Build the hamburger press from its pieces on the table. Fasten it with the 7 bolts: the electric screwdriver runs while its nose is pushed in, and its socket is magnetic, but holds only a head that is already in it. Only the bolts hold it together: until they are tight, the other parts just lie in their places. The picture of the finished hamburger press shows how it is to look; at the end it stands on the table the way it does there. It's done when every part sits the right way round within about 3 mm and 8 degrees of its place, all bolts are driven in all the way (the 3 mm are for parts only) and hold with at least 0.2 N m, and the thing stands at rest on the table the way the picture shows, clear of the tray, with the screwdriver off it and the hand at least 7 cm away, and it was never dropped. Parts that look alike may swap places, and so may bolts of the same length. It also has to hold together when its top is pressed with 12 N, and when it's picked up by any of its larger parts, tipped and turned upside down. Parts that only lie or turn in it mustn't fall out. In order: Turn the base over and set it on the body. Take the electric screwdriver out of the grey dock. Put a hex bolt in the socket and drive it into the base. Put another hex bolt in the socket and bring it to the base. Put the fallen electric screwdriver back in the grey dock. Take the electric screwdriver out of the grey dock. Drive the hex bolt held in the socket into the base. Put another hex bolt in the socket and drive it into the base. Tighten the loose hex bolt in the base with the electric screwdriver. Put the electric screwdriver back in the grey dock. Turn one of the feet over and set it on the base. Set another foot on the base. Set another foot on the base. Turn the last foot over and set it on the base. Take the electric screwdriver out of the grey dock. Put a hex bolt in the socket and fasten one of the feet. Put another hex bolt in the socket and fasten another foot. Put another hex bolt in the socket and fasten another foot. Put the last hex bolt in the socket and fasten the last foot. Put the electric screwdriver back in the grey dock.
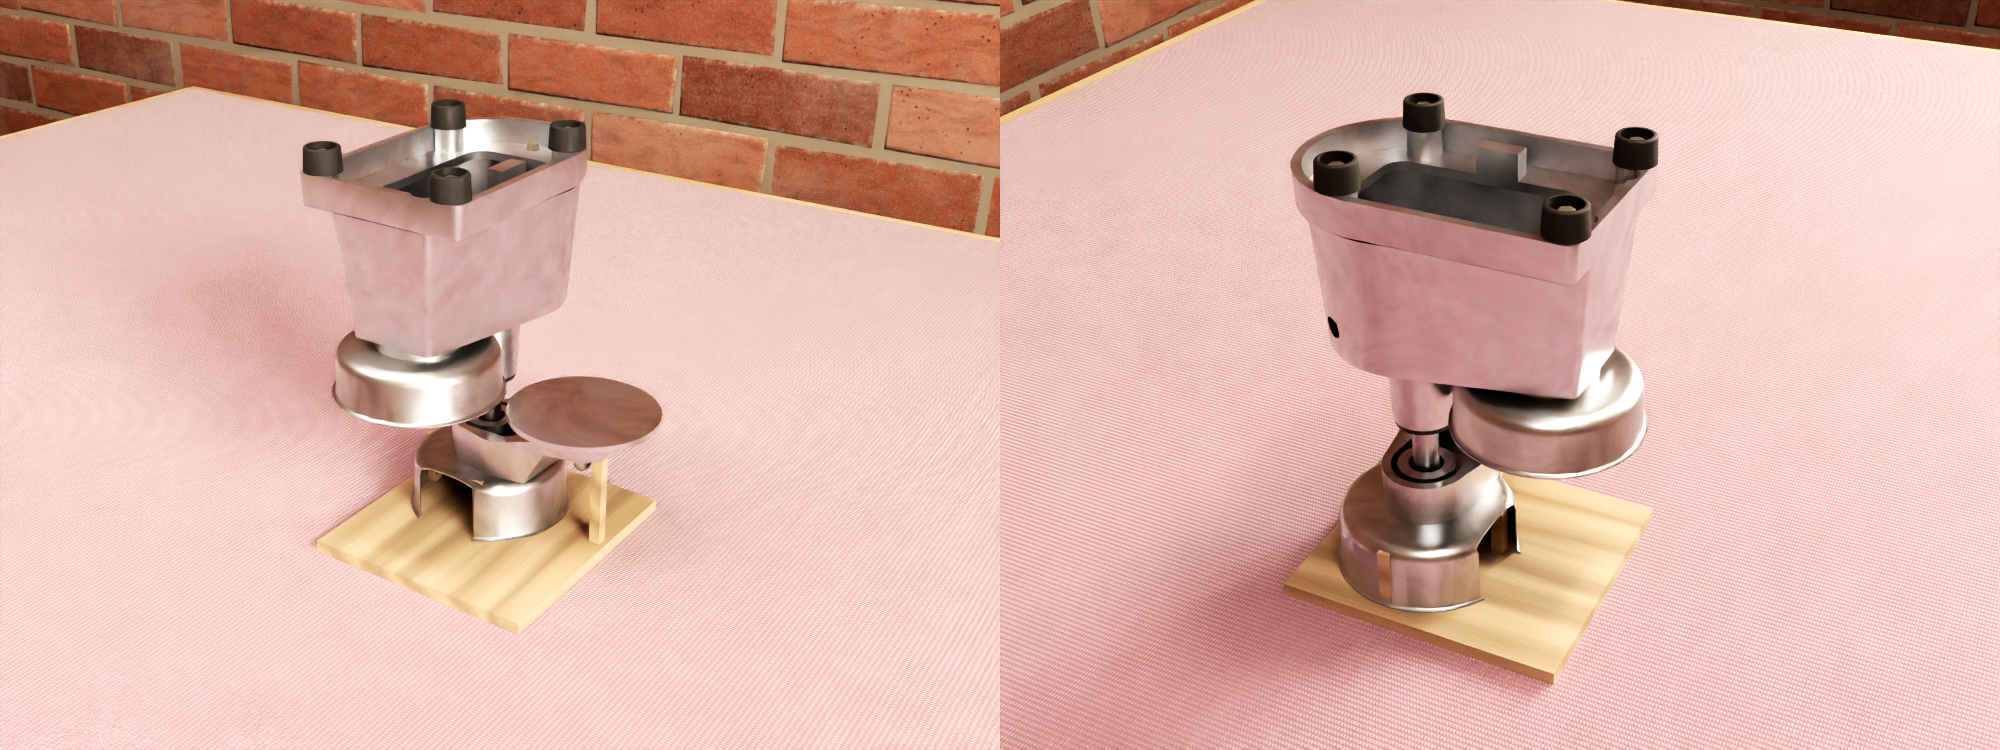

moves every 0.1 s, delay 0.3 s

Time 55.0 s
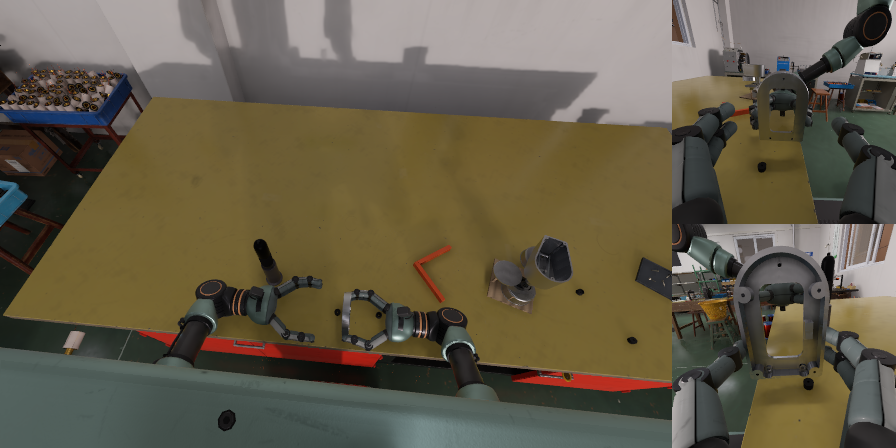C558 R507684298401501512512501599080t500452646i512548647m488549647e561632231 L485673302600500490490500400108t500563646i512438647m488438647e428631240

hold
hold
hold
hold
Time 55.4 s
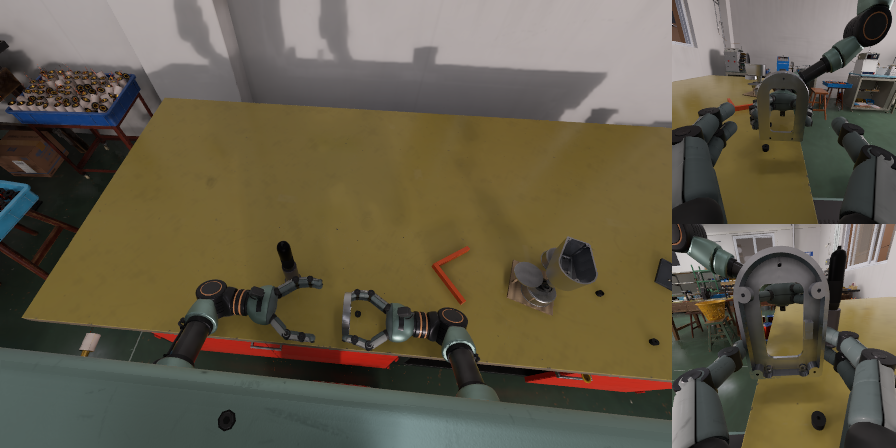C558 R508684298401501512512501599080t500452646i512548647m488549647e561632231 L485673302600500490490500400108t500563646i512438647m488438647e428631241

hold
hold
hold
hold
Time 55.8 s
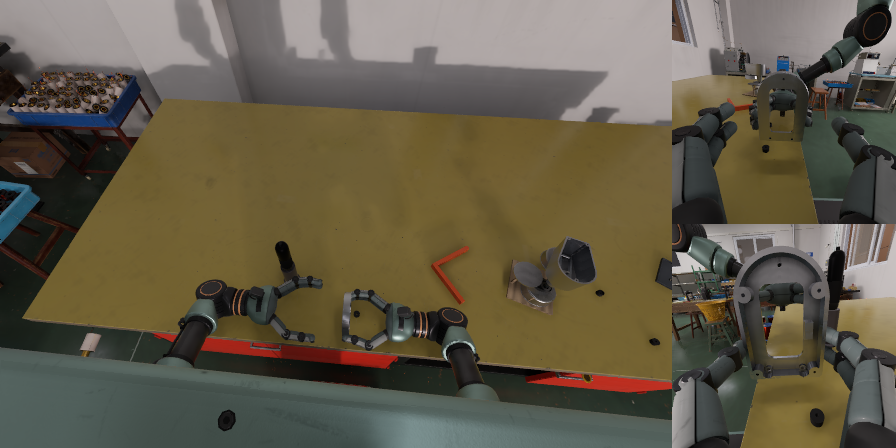C558 R507684298401501512512501599080t500452646i512548647m488549647e558632231 L484673302600501490490500400108t500563646i512438647m488438647e425631241

Ri500482498
hold
hold
hold
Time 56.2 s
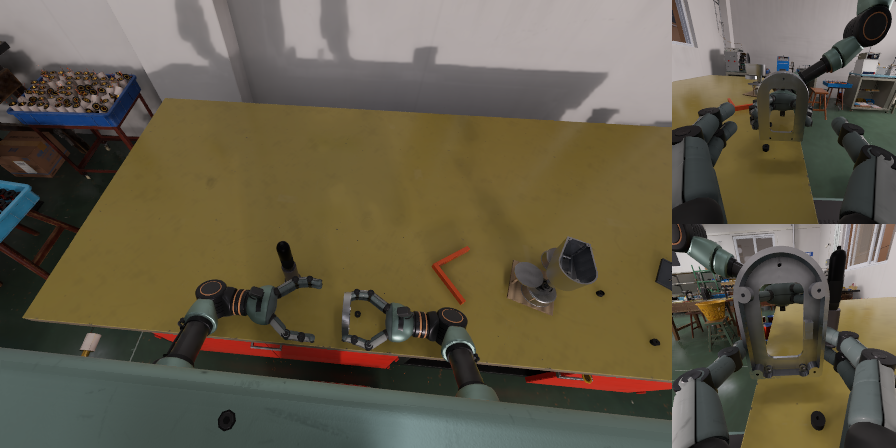C558 R507684298401501512512501599080t500452646i512548647m488549647e559632231 L484673302600500490490500400108t500563646i512438647m488438647e426631241

R502499500
R507497502501499498500
R514495504503497495500
R523492507505494492500
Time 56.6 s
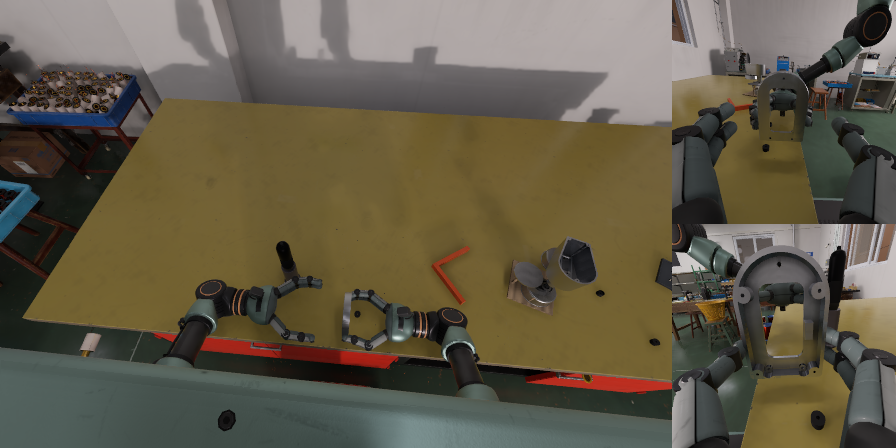C558 R507684298401501512512501599080t500452646i512548646m488548647e559632231 L484673302600500490490500400108t500563646i512438647m488438647e426631241

R532489511507492489500
R540486515508491486500i500482499
R544485516509490484500
R547485517509489484500
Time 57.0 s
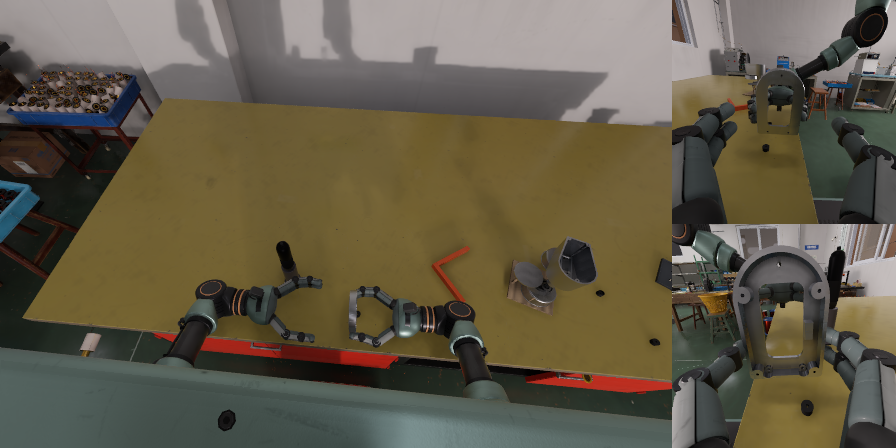C558 R514682301401509507506496600080t500452646i512548646m488548647e565632233 L484673302600500490490500400108t500563646i512438647m488438647e426631241

R546486517509489484500
R546486518509489484500
R548485519510488483500
R547486518509489484500
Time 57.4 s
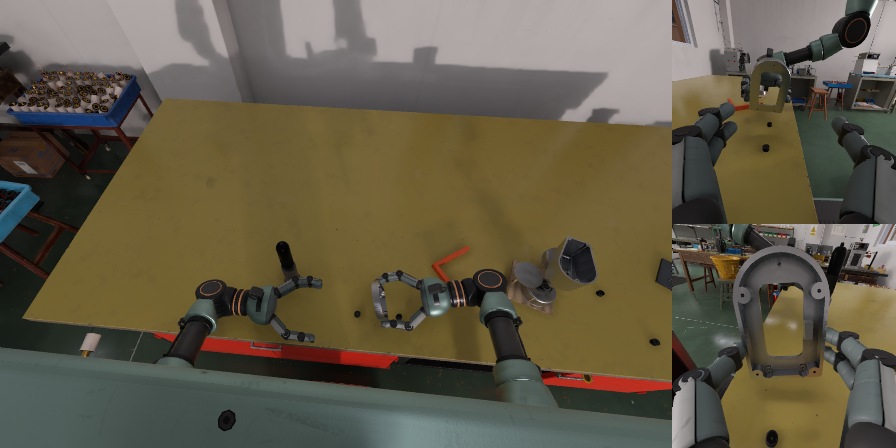C558 R533678307405531495489484598080t500452646i512548646m488548647e576630239 L484673302600500490490500400108t500563646i512438647m488438647e426631241

R548486518510489483500
R547487517509489484500
R548486518510488483500
R547486518509489484500
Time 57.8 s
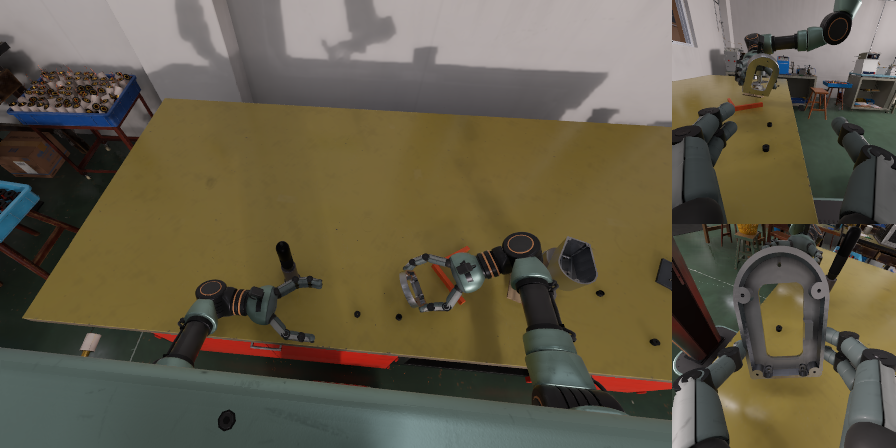C558 R553673314417554486469476592079t500452646i512548646m488548647e586625248 L484673302600500490490500400108t500563646i512438647m488438647e426631240

R546485518509489483500
R546485517509489483500
R546485516510489483500
R545485516510489483500
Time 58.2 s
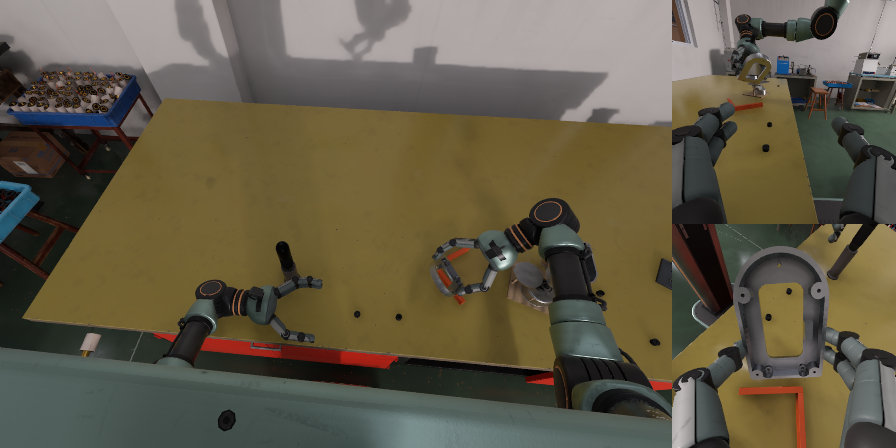C558 R573668322435574482449474582079t500452646i512548646m488548647e592619257 L484673302600501490490500400108t500563646i512438647m488438647e426631240

R546484517510489483500
R545485517509489483500
R546485517509489483500
R546485516509488483500
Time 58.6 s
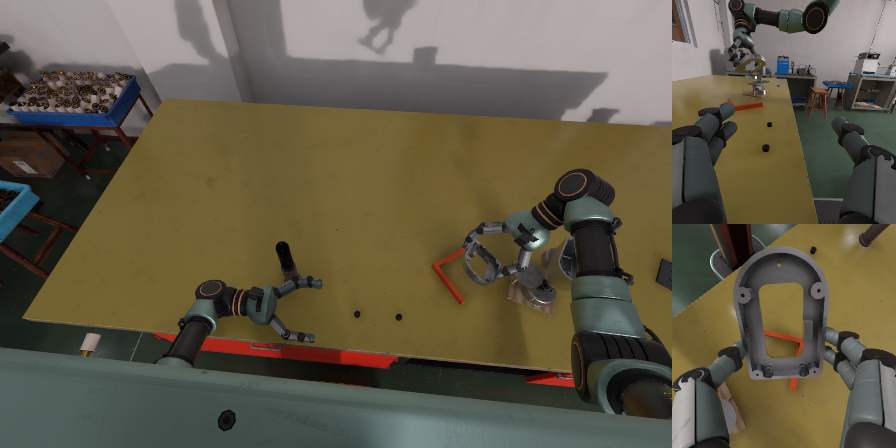C558 R593663329457589485431478569079t500452646i512548646m488548647e597614262 L484673301600501490490500400108t500563646i512438647m488438647e426631240

R545486515509489484500
R541488513509490485500
R534491510507492487500
R524493507505494491500
